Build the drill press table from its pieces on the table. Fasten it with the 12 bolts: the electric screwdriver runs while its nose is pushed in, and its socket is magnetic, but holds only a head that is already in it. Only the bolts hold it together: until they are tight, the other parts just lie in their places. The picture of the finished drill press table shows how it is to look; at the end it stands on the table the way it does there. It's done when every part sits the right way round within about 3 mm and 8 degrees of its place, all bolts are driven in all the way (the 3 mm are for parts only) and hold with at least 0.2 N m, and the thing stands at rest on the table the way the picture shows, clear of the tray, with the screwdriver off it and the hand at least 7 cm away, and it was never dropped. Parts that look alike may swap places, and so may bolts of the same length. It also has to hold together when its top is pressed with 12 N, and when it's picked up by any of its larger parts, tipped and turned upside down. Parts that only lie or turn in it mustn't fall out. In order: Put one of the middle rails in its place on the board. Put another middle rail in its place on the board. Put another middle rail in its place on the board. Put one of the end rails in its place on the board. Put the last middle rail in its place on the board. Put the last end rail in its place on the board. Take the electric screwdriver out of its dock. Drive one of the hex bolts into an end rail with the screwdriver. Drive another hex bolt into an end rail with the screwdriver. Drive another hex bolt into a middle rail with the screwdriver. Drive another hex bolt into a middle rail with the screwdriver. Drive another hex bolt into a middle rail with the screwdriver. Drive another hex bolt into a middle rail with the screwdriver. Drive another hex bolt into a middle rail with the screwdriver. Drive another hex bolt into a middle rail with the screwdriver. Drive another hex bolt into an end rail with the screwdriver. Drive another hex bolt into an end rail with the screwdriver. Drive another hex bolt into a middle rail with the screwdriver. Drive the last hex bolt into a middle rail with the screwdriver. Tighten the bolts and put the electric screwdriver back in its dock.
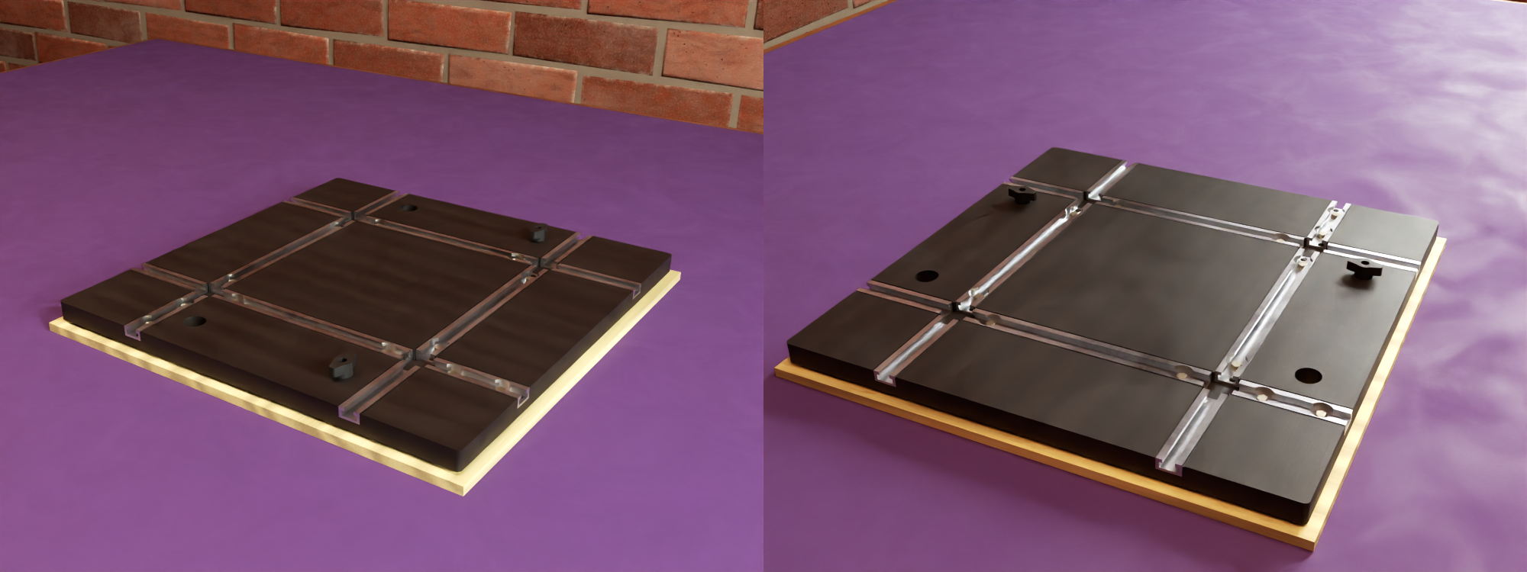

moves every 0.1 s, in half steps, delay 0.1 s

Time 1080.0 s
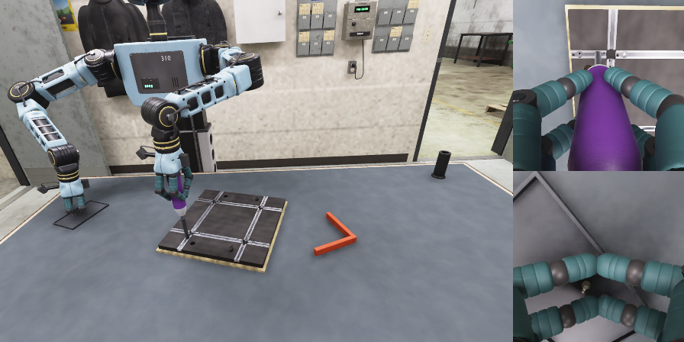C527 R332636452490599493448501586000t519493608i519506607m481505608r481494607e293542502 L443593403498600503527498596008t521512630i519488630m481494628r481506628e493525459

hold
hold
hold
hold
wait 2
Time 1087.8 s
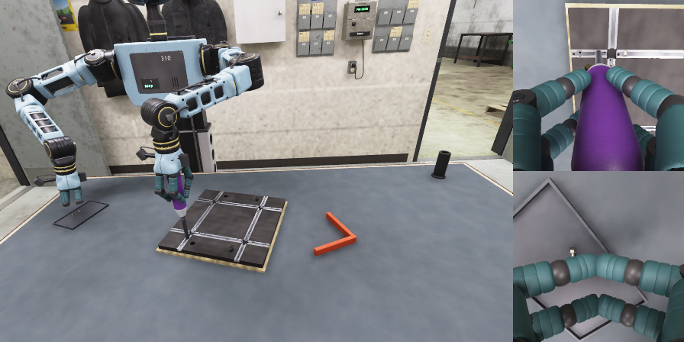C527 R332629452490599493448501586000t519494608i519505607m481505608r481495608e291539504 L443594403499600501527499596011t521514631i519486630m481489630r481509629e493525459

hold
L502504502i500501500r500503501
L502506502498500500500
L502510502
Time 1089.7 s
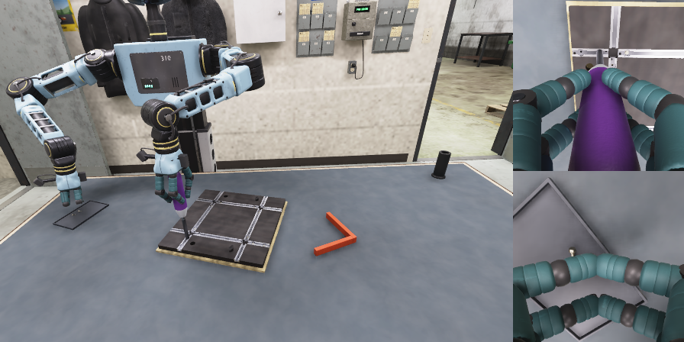C527 R332629452490599493448501586000t519494608i519505607m481505608r481495608e291539504 L443595403500600499527501596008t520510630i519486630m481488630r481516631e494525460

Lt498489494i500521489m500522488r500475488
hold
L502502502t498489495i500520489m500522488r500476488
L500498502i500519490m500522489
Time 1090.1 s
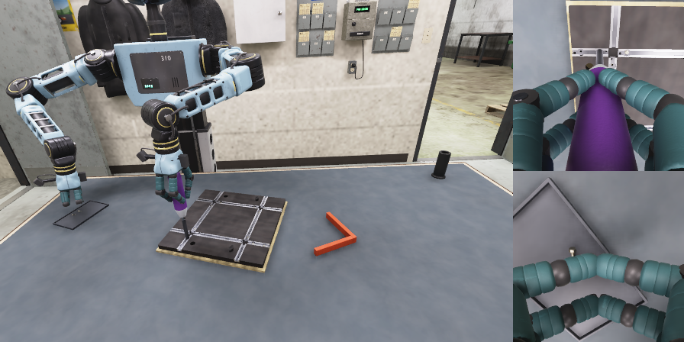C527 R332629452490599493448501586000t519494608i519505607m481505608r481495608e291539504 L443595403501600499527501596002t520508628i519490629m481489630r481514630e494525460

L500488502
L500478502e498486500
Re501500496 L502466502
L502450502t498490495e502474500
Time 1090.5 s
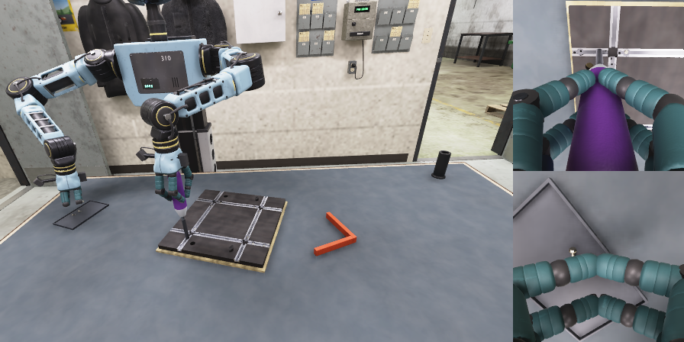C527 R332629452490599493448501586000t519494608i519505607m481505608r481495608e291539504 L443594403501600499527501596002t520508629i519490629m481489630r481514631e494525460

Re500506500 L503448505
L502452502e498476500
Re500508500 L502470502
L500480500e495488497
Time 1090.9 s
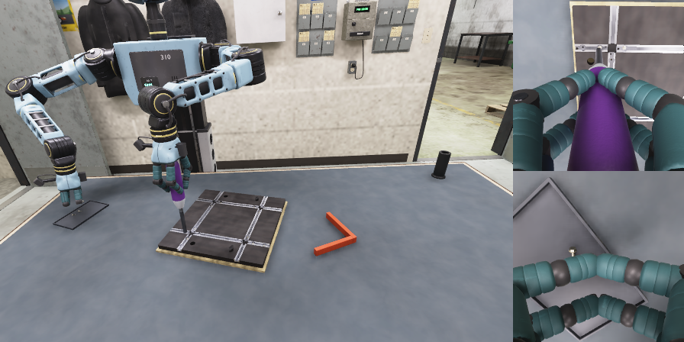C527 R332629452490599493448501586000t519494608i519505607m481505608r481495608e291538503 L443586403500600499527501596001t521507629i519490629m481489630r481514631e495521460

hold
hold
hold
hold
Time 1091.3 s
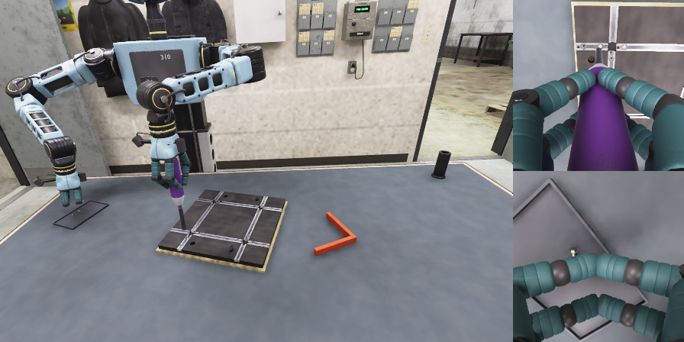C527 R332629452490599493448501586000t519494608i519505607m481505608r481495608e291538503 L443584403500600499527501596001t521507629i519490629m481489630r481514631e495520460

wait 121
R502498502500502500500
R500498500500504500500 L497496505501494504500
R501496496500508500500 L492496511502486509500
R500496492500512500500 L485496515503476515500
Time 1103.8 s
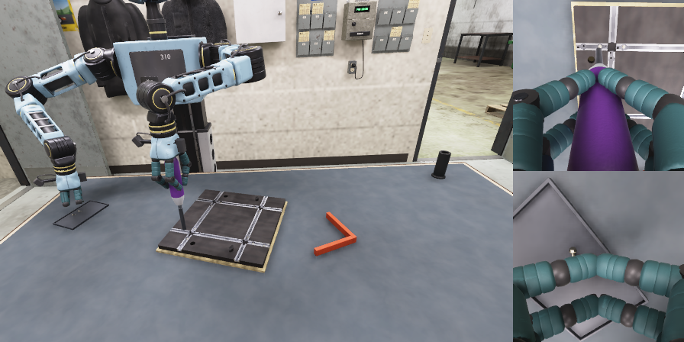C527 R332629452490599493449501586000t519494608i519505607m481505608r481495608e291538503 L443584403500600499527501596001t521507629i519490629m481489630r481514631e495520460

R498496489500518500500 L477494520504466521500
R497496485500524500500 L469494522509456526500
R496494481498528500500 L464496527512446531500
R496494479498532502500 L459498530517442536500
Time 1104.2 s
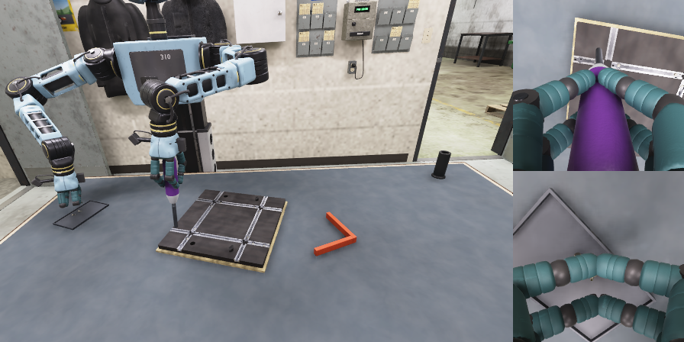C527 R332629450489599494457501590000t519494608i519505607m481505608r481495608e292539502 L439584405490599500509501600001t521507629i519490629m481489630r481514631e498521461

R496496479500532502500 L459502532521438537500
R496496479500534500500 L457504532525438538500e524524513
R496496479500534500500 L455508529527440536500
R496496479500534500500 L453512529531442537500
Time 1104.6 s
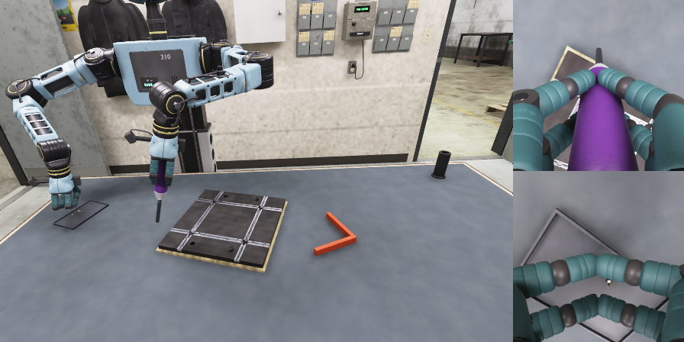C527 R331628446488599496474501597000t519494608i519505607m481505608r481495608e293540500 L431584410469595504476488596001t521507628i519490629m481489630r481514631e502525463

R496496481500534500500 L451516529533442536500
R496496481500532500500 L451520531537444536500
R495496483500532500500 L448524532540446535500
R495496485498528500500r500510492 L446530534544448536500
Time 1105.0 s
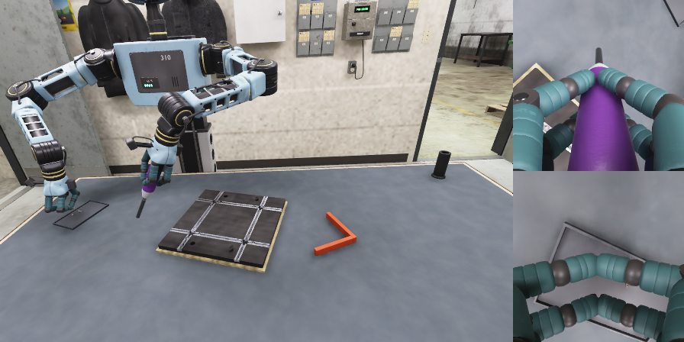C527 R330628443488599499494500600000t519494608i519505607m481505608r481495608e294541498 L422587414449586507451464579001t521507628i519490629m481489630r481514630e505531465

R497496485498524502500 L444534535546450534500
R498496489500518502500 L440540534550452535500
R500498492500514502500 L438542534552454533500e485554511
R498498498500508500500 L438546534554458534500
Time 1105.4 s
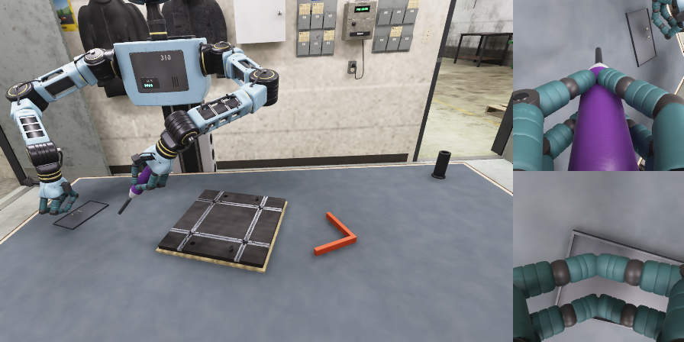C527 R330628440487599500509501600000t519494608i519505607m481505608r481495608e296542496 L412592419431572510441437550001t521507628i519490629m481489630r481514630e505539468

R500498500 L435548535557460532500
L433550537559464533500
L431552537560466533500
L428556534561470531500
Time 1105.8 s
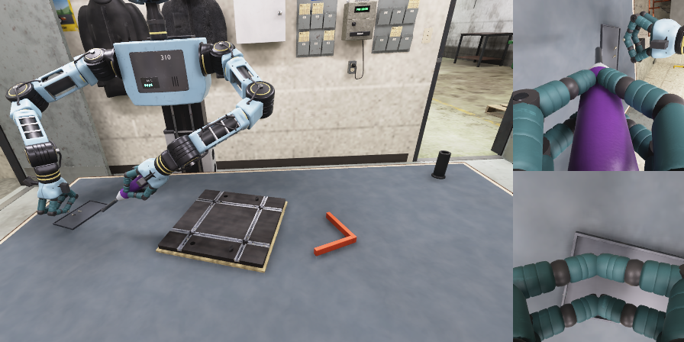C527 R330627439487599501512501599000t519494608i519505607m481505608r481495608e296542496 L401600425417554513447416513000t521507628i519490629m481489630r481513630e501549470

L424556533559474531500
L424554529553478528500
L429548526545484522500
L438538522534488515500
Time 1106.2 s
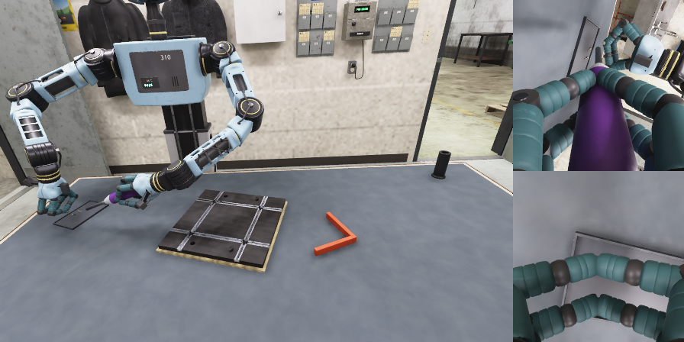C527 R330627439487599501512501599000t519494608i519505607m481505608r481495608e296542496 L389609429407534514464410476000t521507628i519490629m481489630r481513630e491562474

L449528518522492511500
L465516513513496507500
L478508508
L489502506
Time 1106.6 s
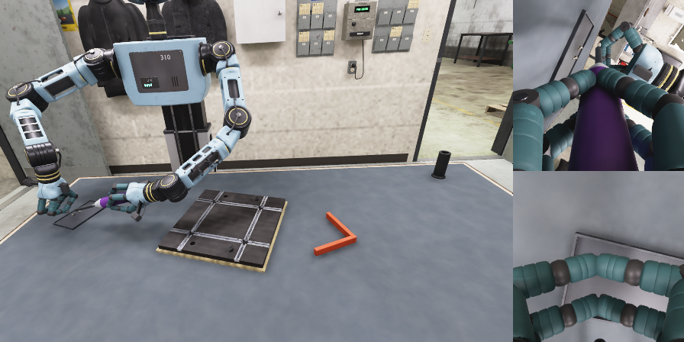C527 R329628439487599501512501599000t519494608i519505607m481505608r481495608e296542496 L379614432404525514472413459000t521506628i519490629m481489630r481513630e481568476

hold
hold
hold
hold
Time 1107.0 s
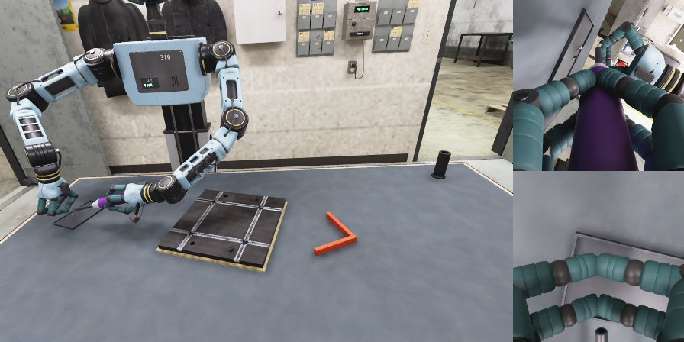C527 R330628439488599501512501599000t519494608i519505607m481505608r481495608e296542496 L377615433404524514472413459000t521506628i519490629m481489630r481513630e479568476

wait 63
L502498502504498501500
L502498502510498500500
L501498504521494498500
L503498505531492496500
L503498505536490495500e494504507
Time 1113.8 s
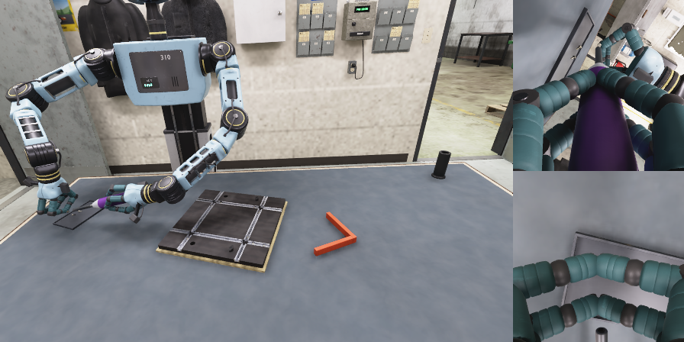C527 R330627439487599501512501599000t519494608i519505607m481505608r481495608e296542496 L377615433404524514473416454000t521506628i519490629m481489630r481513630e479568476

L502498502533492497500
L502498502525494497500
hold
hold
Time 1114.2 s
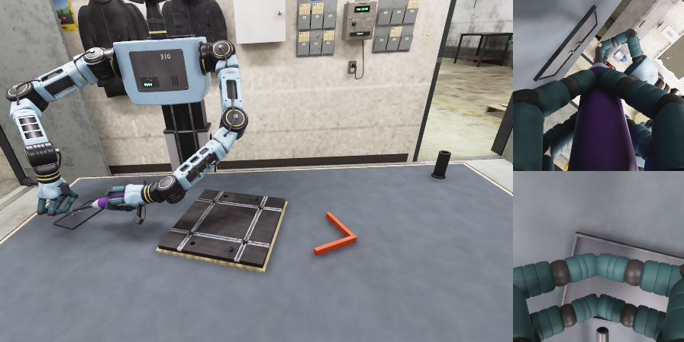C527 R330627439487599501512501599000t519494608i519505607m481505608r481495608e296542496 L377615433404523514473427438000t521506628i519490629m481489630r481513630e478569477

hold
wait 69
R504498503
R508498502499498496500
R512500502498496491500
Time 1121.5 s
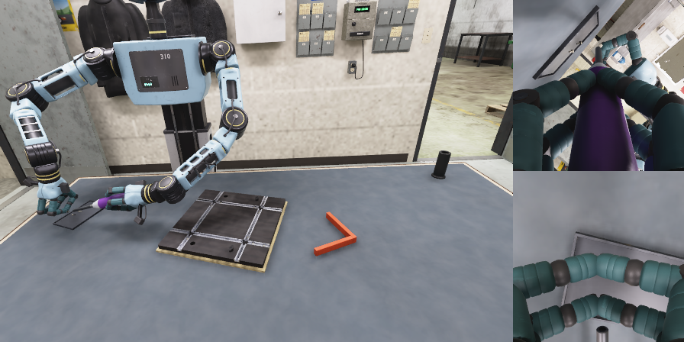C527 R330627439487599501512501599000t519494608i519505607m481505608r481495608e296542496 L377616433404524514473428436000t521506628i519490629m481489630r481513630e478569477

R514500503496494489500
R514500503496496489500
R514498503498496489500
R514498501498496491500
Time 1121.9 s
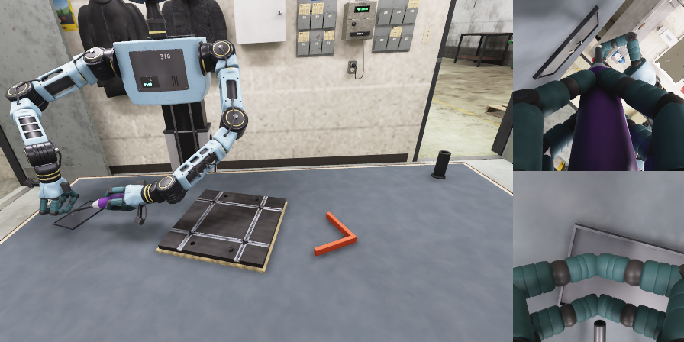C527 R331628439493600499510502600000t519494608i519505607m481505608r481495608e296542497 L377615433404524514473428436000t521506628i519490629m481489630r481513630e478569477

R514498501
R512496501
hold
R506496501
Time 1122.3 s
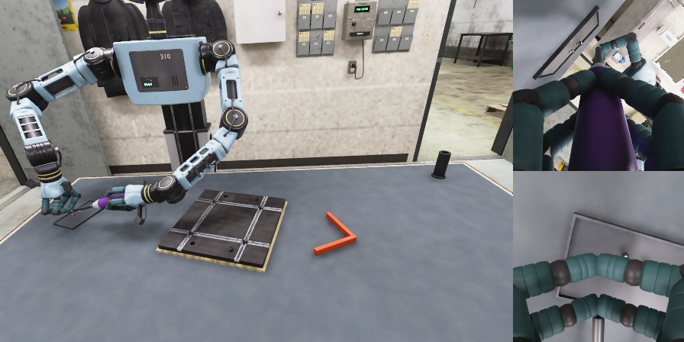C527 R333628439496600498508502600000t519494608i519505607m481505608r481495608e295542497 L377616433404524514473428436000t521506628i519490629m481489630r481513630e478569477

R506498501
R506498501
R506498501
R506496501
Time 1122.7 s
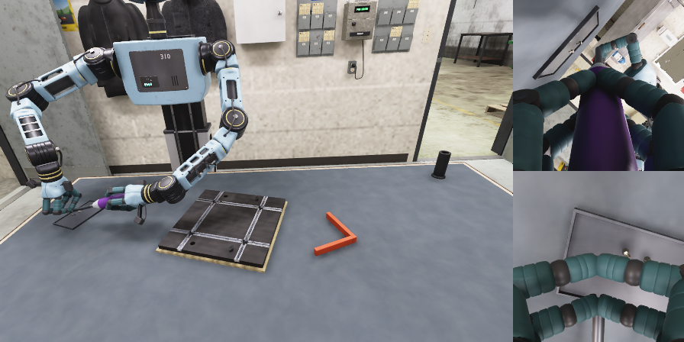C527 R334628439496600498508502600000t519494608i519505607m481505608r481495608e296542497 L377615433404524514473428436000t521506628i519490629m481489630r481513630e478569477

hold
hold
hold
hold
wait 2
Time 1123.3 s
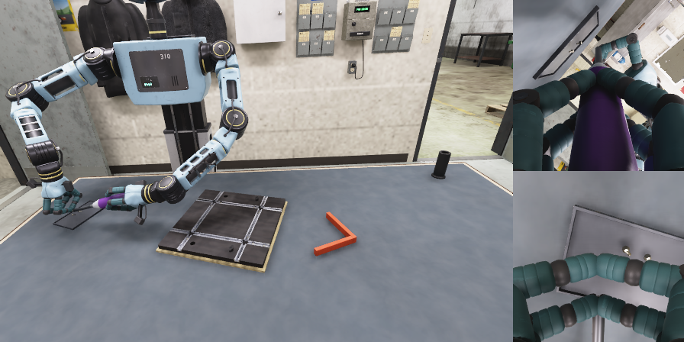C527 R335627439497600498508502600000t519494608i519505607m481505608r481495608e296542496 L378615433404524514473428436000t521506628i519490629m481489630r481513630e478569477

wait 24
R502498502
R500500502
R495500503
R491502504
R487502503
R485504503
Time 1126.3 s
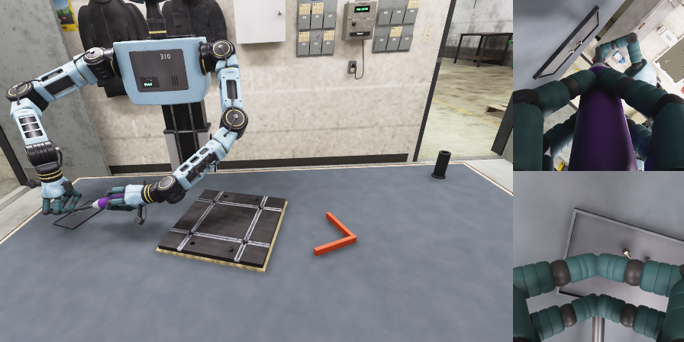C527 R334628439497600498508502600000t519494608i519505607m481505608r481495608e295542497 L377615433404524514473428436000t521506628i519490629m481489630r481513630e478569477

R485504503
R487506501
R489504502
R492504500
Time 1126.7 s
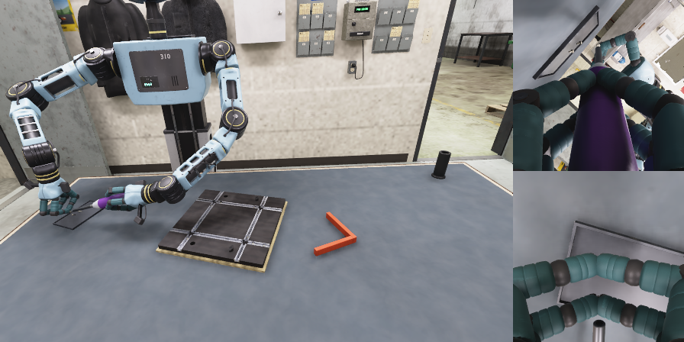C527 R331629439497600498508502600000t519494608i519505607m481505608r481495608e295542498 L377615433404524514473428436000t521506628i519490629m481489630r481513630e478569477

hold
hold
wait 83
R507496504498500500500
R511494504496500501500
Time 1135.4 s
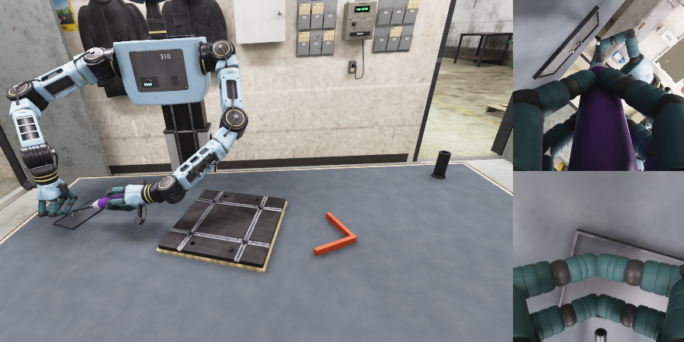C527 R330629439496600498508502600000t519494608i519505607m481505608r481495608e295542498 L377615433404524514473428436000t521506628i519490629m481489630r481513630e478569477

R515492505496502501500
R516492503496502501500
R516492503496502501500
R514492503
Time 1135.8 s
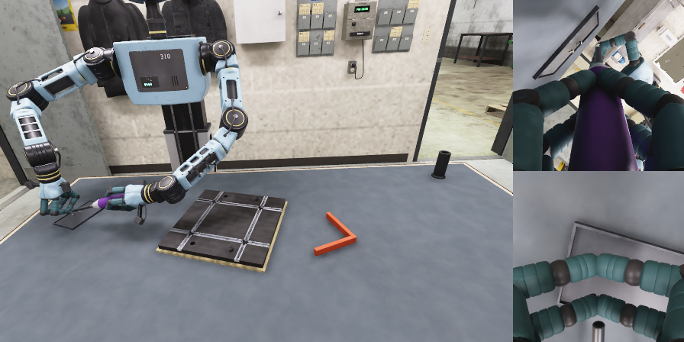C527 R332629439496600496509504600000t519494608i519505607m481505608r481495608e295541498 L377615433404524514473428436000t521506628i519490629m481489630r481513630e478569477

R512492502
R510492500498500500500
hold
R506496499
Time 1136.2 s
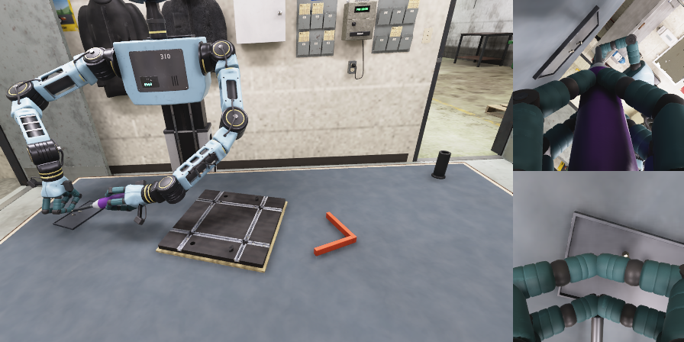C527 R334628439496600495509506599000t519494608i519505607m481505608r481495608e295541498 L377615433404524514473428436000t521506628i519490629m481489630r481513630e478569477

R506498501
R506498501
R506496501
R506496501
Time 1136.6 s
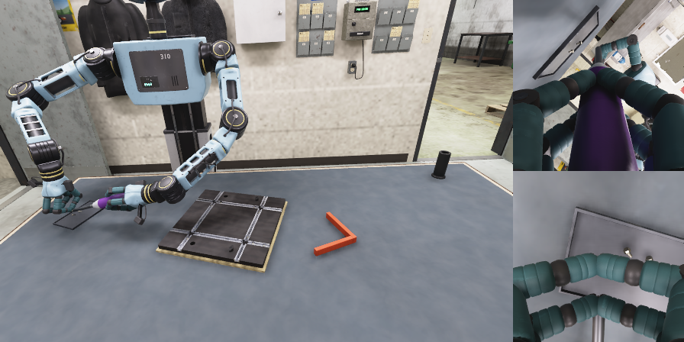C527 R334627439496600494509506599000t519494608i519505607m481505608r481495609e295542498 L377615433404524514473428436000t521506628i519490629m481489630r481513630e478569477

R506496501
hold
hold
hold
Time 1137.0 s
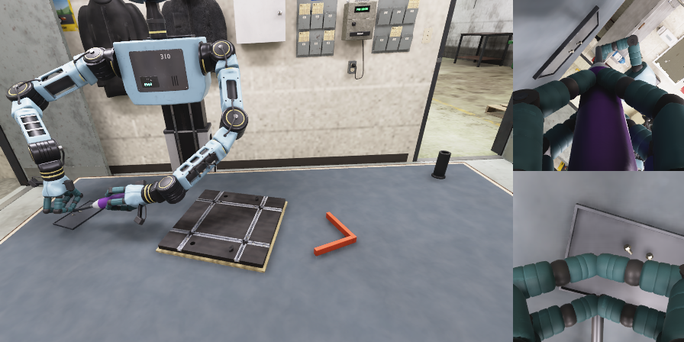C527 R335627439496600494509506599000t519494608i519505607m481505608r481495609e295542498 L377615433404524514473428436000t521506628i519490629m481489630r481513630e478569477

hold
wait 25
Rt500505496i500492494m500492493r500509492
Rt500504497i500494496m500494495r500507494
Rt500503498i500495497m500495496r500506495
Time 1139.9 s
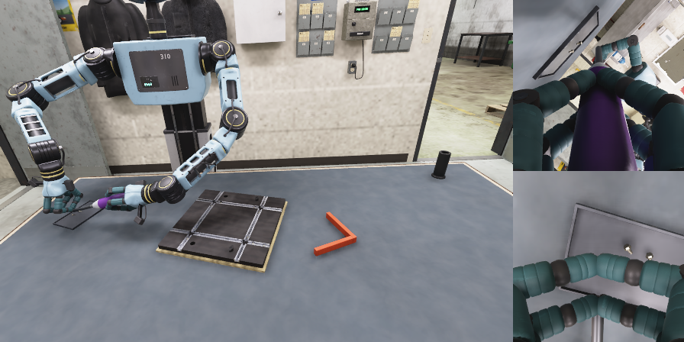C527 R335627439496600494509506599000t519494608i519505607m481505608r481495609e295542498 L377616433404524514473428436000t521506628i519490629m481489630r481513630e478569477

Ri500496498m500496497r500505496
Rt500502499i500497498r500504497
R500498502m500497498
R495500503i500497498r500503498
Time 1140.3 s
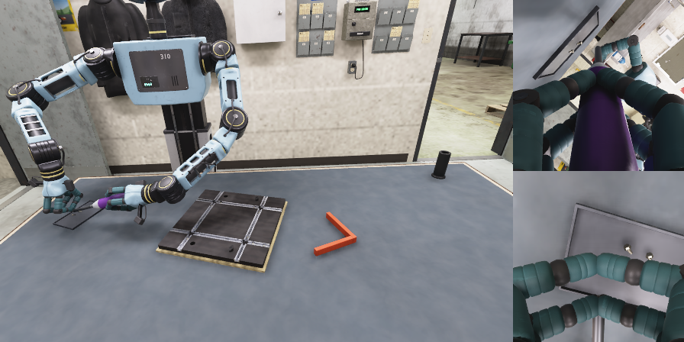C527 R335627439496600494509506599000t519493608i519505608m481505608r481495608e295542498 L377616433404524514473428436000t521506628i519490629m481489630r481513630e478569477

R493502505
R491502504
R489504502m500497499
R487504501t500502499i500497499
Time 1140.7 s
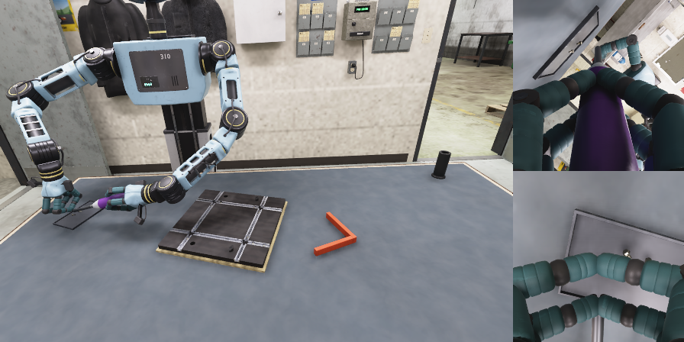C527 R334628439496600494509506599000t519493608i519505608m481505608r481495608e295541498 L377616433404524514473428436000t521506628i519490629m481489630r481513630e478569477

R487504501r500502499
R487504501m500497498
R489504502i500497498r500503498
R491504502
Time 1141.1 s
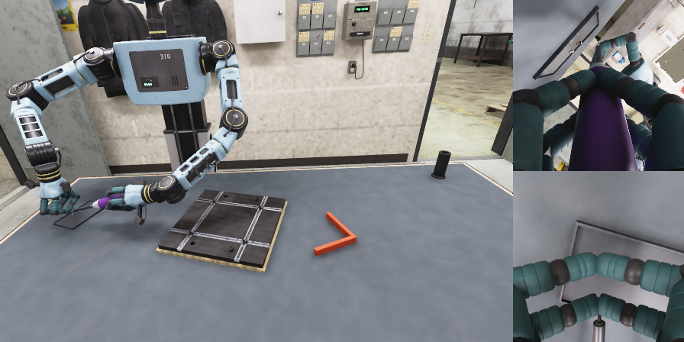C527 R331629439496600494509506599000t519493609i519505609m481505608r481495609e294541499 L377615433404524514473428436000t521506628i519490629m481489630r481513630e478569477

hold
hold
hold
hold
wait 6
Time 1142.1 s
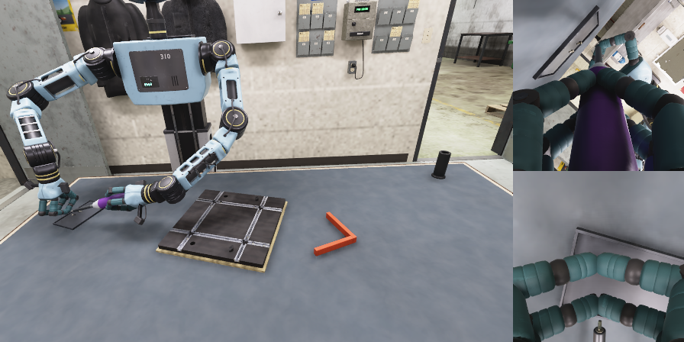C527 R330629439496600494509506599000t519493609i519505608m481505608r481495609e294541499 L377615433404524514473428436000t521506628i519490629m481489630r481513630e478569477

hold
Rr500503498
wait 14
R502498502500498500500
R502498502500492500500t500500499i500500499m500500499r500500499 L508492500494500499500
R504496503500484502500t500497500i500504500m500504500r500496500 L515486497489502496500
R505494505500472502500t500496500i500505500m500506500r500495500 L526476491479506492500
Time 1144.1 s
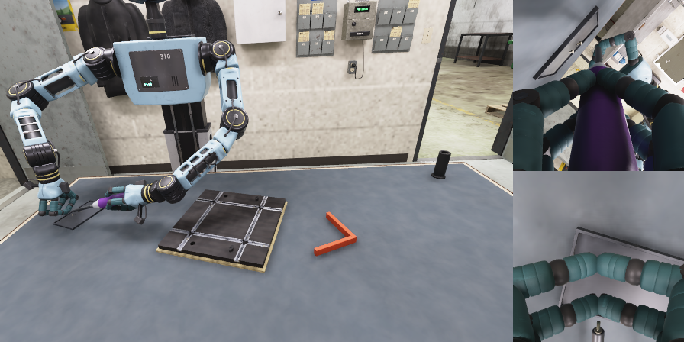C527 R330629439496600494507506600000t519493609i519506608m481505608r481494609e294541499 L378615433404524513473428437000t521506628i519490629m481489630r481513630e478569477

R507494508502460502500i500505501m500505501r500495501 L535466487470510488500
R508494510502446500500i500503501 L547456479461512484500
R508494510504436501500 L556450477455516480500
R510492512504430501500 L561448474451520480500
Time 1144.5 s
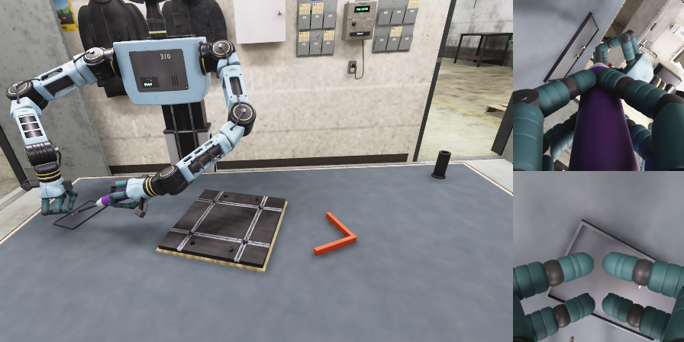C527 R331629440497600494482505598005t519489609i519511609m481511609r481489609e294541499 L384610430407534513464420452000t521506628i519490629m481489630r481513630e485565475

R510492512504428503500 L563446474449522479500
R509492514502428502500 L561446474450524477500
R509494514502426500500e496488497 L559448473450526477500
R509494514502426500500 L557448473452528478500
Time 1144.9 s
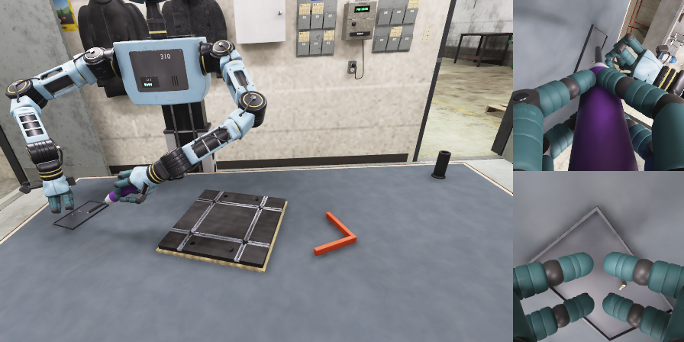C527 R332628442498600495444503583006t519489609i519511609m481511609r481489609e293540500 L394602425414549512449416481000t521506628i519490629m481489630r481513630e495556471

R510494512502426500500 L555452473454530476500
R510494512502426500500 L553454472454532476500
R510494512502426500500 L551458472456534476500
R508496512502428500500 L548460473458536477500
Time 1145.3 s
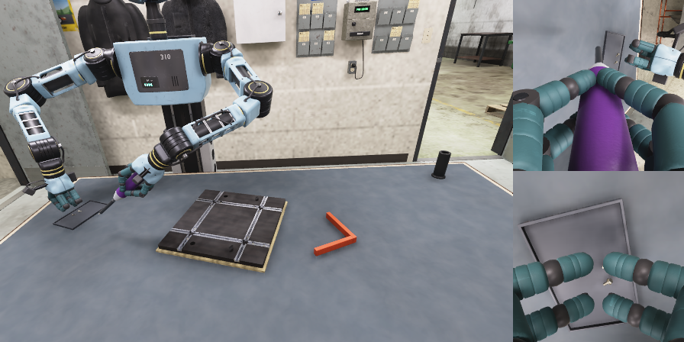C527 R333627443500600496415502552006t519489609i519511609m481511609r481489609e293538500 L403595420424564510438423513000t521506628i519490629m481489630r481513630e500547468

R508496512502428500500 L548462473458538475500
R510498512502426500500 L548462473460540475500
R510496512500426500500 L547464473463542474500
R510496512500426500500 L547466473465542474500
